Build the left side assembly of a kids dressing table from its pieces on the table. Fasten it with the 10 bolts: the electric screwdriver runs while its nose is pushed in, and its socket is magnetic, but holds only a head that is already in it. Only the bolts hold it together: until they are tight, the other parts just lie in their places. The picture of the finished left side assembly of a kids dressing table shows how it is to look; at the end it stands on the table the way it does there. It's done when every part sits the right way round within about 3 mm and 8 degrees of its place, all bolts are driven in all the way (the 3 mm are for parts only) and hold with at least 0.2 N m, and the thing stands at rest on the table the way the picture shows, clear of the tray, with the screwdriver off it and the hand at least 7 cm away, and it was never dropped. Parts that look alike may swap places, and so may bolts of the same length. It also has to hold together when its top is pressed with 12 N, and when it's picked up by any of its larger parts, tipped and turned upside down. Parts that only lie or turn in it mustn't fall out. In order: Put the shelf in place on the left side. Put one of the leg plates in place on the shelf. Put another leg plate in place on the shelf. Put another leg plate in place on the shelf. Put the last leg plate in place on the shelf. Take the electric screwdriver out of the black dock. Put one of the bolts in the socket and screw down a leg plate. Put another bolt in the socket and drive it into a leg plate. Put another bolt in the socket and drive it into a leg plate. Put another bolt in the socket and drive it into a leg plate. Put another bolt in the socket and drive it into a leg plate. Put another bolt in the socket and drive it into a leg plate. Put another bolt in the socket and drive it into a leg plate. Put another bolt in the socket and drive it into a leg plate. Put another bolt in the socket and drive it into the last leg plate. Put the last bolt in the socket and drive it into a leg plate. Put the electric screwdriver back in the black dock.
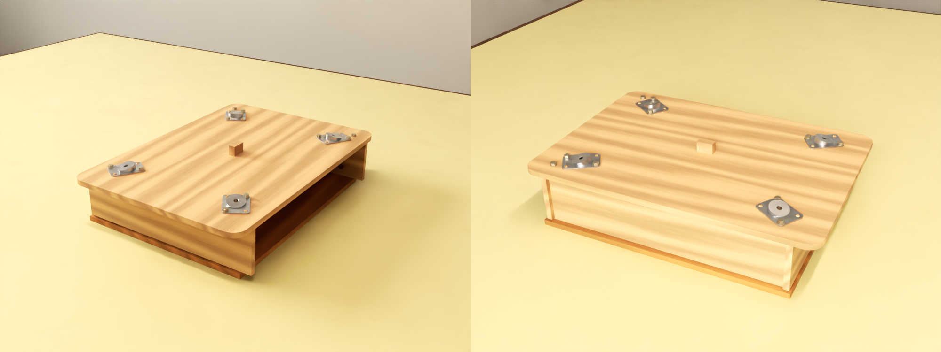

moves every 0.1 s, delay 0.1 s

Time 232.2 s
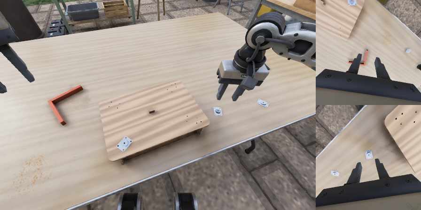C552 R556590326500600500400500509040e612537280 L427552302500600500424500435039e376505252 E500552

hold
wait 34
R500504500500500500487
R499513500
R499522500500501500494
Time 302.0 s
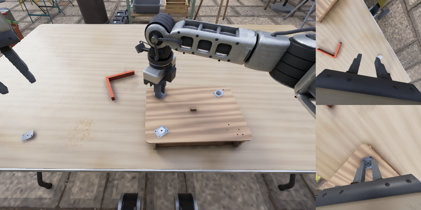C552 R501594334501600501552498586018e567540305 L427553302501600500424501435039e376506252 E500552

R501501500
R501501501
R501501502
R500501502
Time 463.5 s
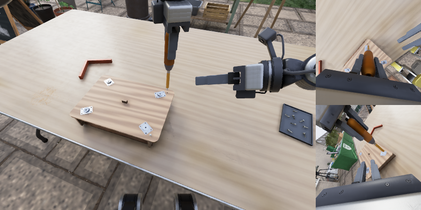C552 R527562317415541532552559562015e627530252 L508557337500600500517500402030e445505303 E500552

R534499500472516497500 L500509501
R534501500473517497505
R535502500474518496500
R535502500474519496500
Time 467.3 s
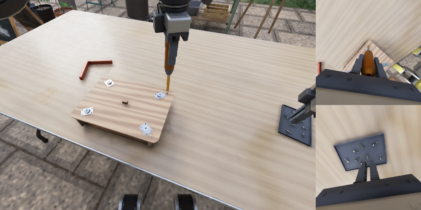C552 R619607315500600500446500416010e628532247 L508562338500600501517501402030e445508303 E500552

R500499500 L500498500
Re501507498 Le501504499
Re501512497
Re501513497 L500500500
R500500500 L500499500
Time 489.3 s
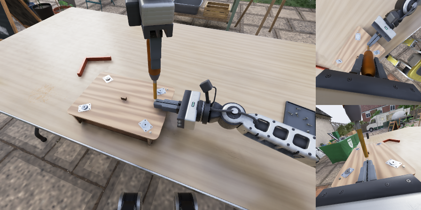C552 R497588319406513531531500595002e607575259 L498550318500600501517501402030e428501299 E500552

L500506499
L500507500
L500505500
L501502501
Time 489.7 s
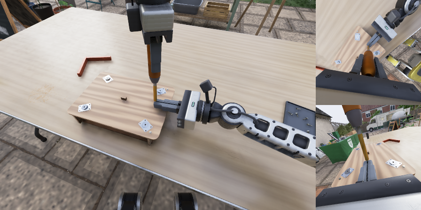C552 R497588319406513531531500595002e607575259 L498553318500600500517500402030e428502300 E500552

L501501502
R500498500 L500501501
L498501500
L498501498e497497498
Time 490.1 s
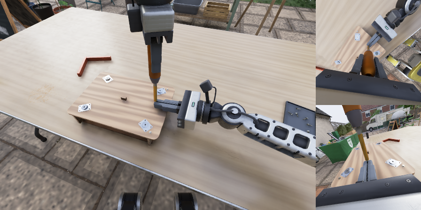C552 R498588319406513531531500595002e607574259 L498553318500600500517500402030e428502300 E500552

L500501497
L502501498
L503501500
L501501502
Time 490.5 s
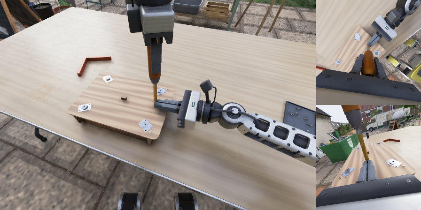C552 R498588319406513531531500595002e607574259 L498553318500600501517501402030e428501299 E500552

L499502502
L497502501
L497501498
L499501497
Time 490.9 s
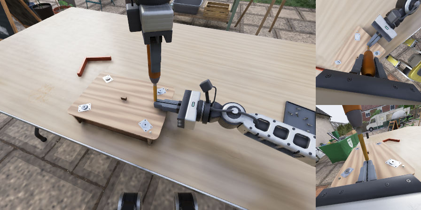C552 R497588319406513531531500595002e607574259 L497553318501600500517500402030e428501299 E500552

L502502498
L503502500
L502501502
L500501502
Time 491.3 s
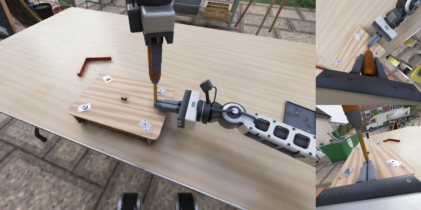C552 R498588319406513531531500595002e607574259 L498553318500600501517501402030e428501299 E500552

L498502500
hold
hold
L500503499
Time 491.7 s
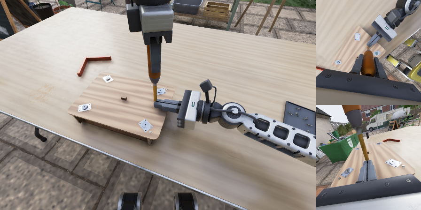C552 R498588319406513531531500595002e607574260 L498553318500600500517500402030e428501299 E500552

L500505499
L500507500
L500508500
L500507500
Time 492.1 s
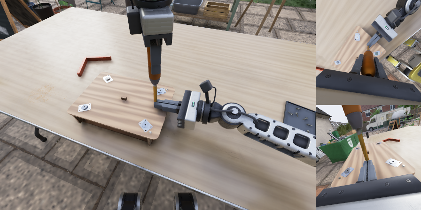C552 R498588319406513531531500595002e607574259 L498554318500600500517500402030e428502300 E500552

hold
L500502499
L500498499
L500497499
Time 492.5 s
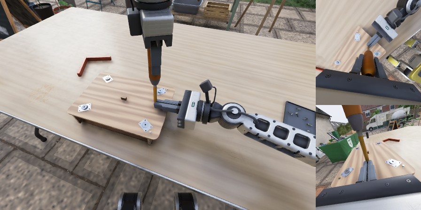C552 R498588319406513531531500595002e607574260 L498554318500600501518501402030e428502300 E500552

R500499500500500501500
hold
R500500500
hold
hold
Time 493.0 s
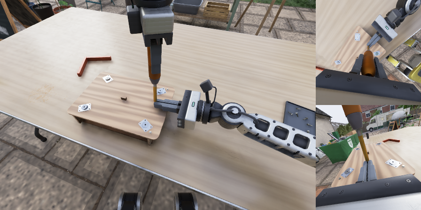C552 R497588319406513531531500595002e607575259 L498553318500600501517501402030e428502300 E500552

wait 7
R500499500500500500515
R500499500500500500510
hold
hold
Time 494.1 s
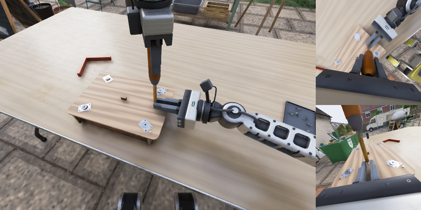C552 R497587319406513531531500595012e607574259 L498554318500600501517501402030e428502300 E500552

R501497499
R503486499
R507473498
R511462497
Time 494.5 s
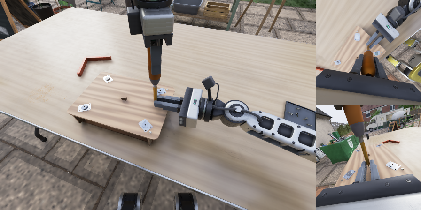C552 R499581318406513531531500595012e610569261 L498554318500600501517501402030e428502300 E500552

R516456496498501499500 L500498502
R524458495493502497500 L500495508
R532466494488502494503 L500494516
R541477493483503492500 L500496526
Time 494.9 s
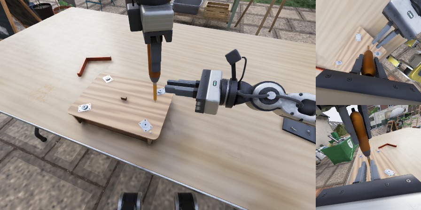C552 R510564316407521532534507594015e621548261 L498552322500600500517500401030e429502300 E500552

R547484493480505490495 L500498533
R549488494479506489500 L500500534
R551491493479507489500 L500502527
R552495493479508488500 L500506517
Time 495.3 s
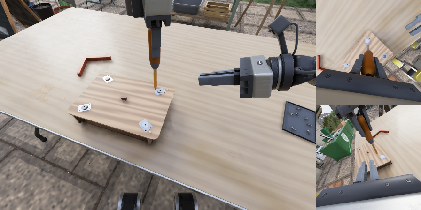C552 R528558314414541530543527586010e627536250 L498552334500600500517500402030e433504301 E500552

R553498493479509488500 L500509508
R553502493479510487500 L500510502
R554504493480511487500 L500508500
R555504493481513487500
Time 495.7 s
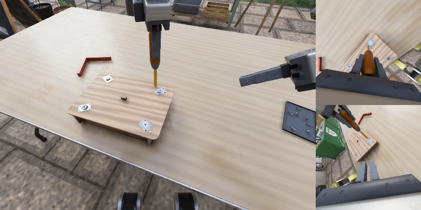C552 R552558310428565525561541567010e630528237 L498556337500600500517500401030e435506302 E500552

R555504493482514486503 L500500499
R555504493483514486503
R555504493484515486496 L500499500
R555505492484516485500
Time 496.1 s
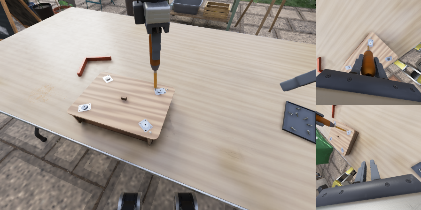C552 R579559307451585518584540537007e630524229 L498557337500600501517501402030e434507303 E500552

R556507492485516484500
R555510492487516484500
R554514492489517484500e500501497
R553516492490517484500 Le501497499
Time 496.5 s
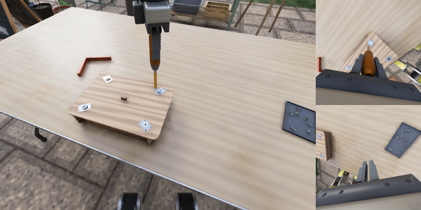C552 R603563303476597510597524506007e629523228 L498557337500600501517501402030e434506303 E500552

R550519493491516485500
R543523495493514487500
R534526496494511490500
R522527498496507493500
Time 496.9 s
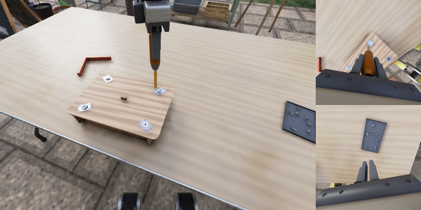C552 R620570300494600503599506485007e629523227 L498557337500600501517501402030e435506302 E500552

R512528499498504496500
R505529499
R502529500500500499500
R500529500
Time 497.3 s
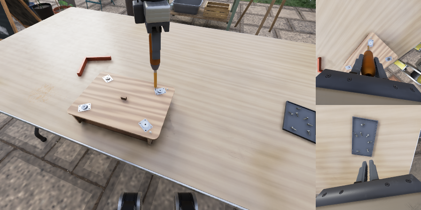C552 R625583300499600500598501480007e629523228 L498557337500600501517501402030e435506302 E500552

R499530500
R500529500
R501527500
R500522500
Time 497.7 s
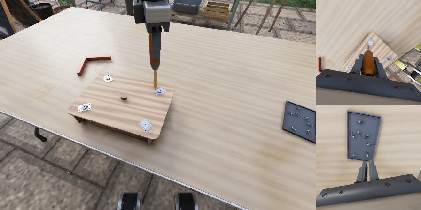C552 R625597300500600500598500480007e630524230 L498557337500600501517501402030e435506302 E500552

R500515500
R500507500
hold
hold
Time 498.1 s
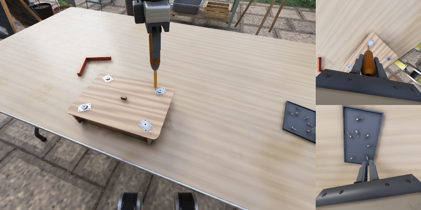C552 R625601300500600500598500480007e630525231 L498557337500600501517501402030e435506302 E500552

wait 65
R500503501 L500500500
R500508502500499500500 L500502500
R500511502 L501503500
R500510501500499500500 L500502500
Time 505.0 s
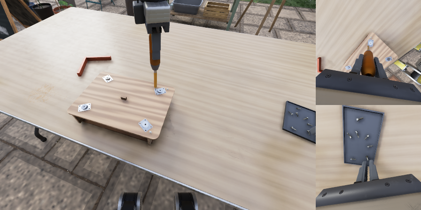C552 R625603300500600500598500481007e630526232 L498557337500600501517501402030e435506302 E500552

R500508501 L501501501
R500507500 L501500502
R500506500 L500499502
L498499500
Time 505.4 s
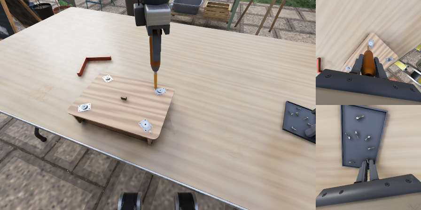C552 R625607301500600500598500481007e630527233 L498558338500600500517500402030e435507303 E500552

R500501500500500500497 L498499498
L500499496
R500501500500500500497 L502499498
L503499501
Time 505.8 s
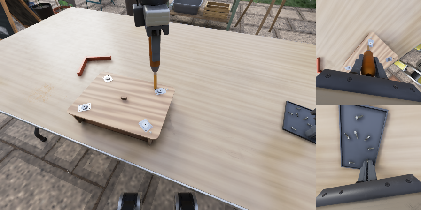C552 R625607301500600500598500481002e630527233 L498558337500600501517501401030e434506302 E500552

L502499502
L499500502
L498500501
L498499499
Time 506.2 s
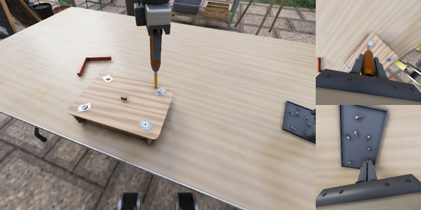C552 R625607301500600500598500481002e630527233 L498558338500600500517500402030e435506303 E500552

L500499497
L502499498
L503499500
L502499502
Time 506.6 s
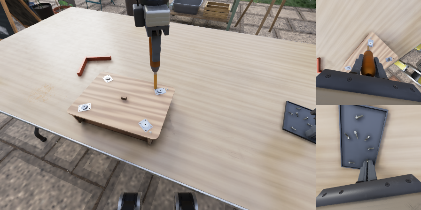C552 R625607301500600500598500481002e630527233 L498558337500600501517501402030e434506302 E500552

L500499502
L498500501
L499500500
L500501499
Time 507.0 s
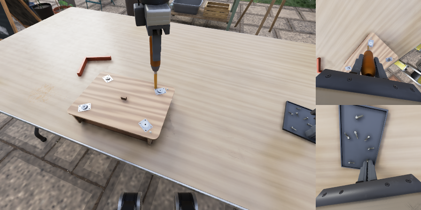C552 R625607301500600500598500481002e630527233 L498558338500600500517500402030e435507303 E500552

hold
hold
hold
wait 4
L501501500
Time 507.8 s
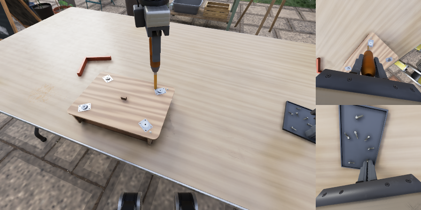C552 R625607301500600500598500481002e630527233 L498559337500600501517501402030e434507303 E500552

L501504500
L500506500
L500507500
L500508500
